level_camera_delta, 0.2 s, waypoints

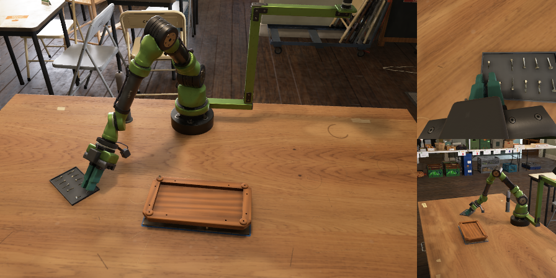R -366 804 790, -39 71 -59, -83 0 55, 10. Camera 830, 1 61 79, 100 -1 0

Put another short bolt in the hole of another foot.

R498500501
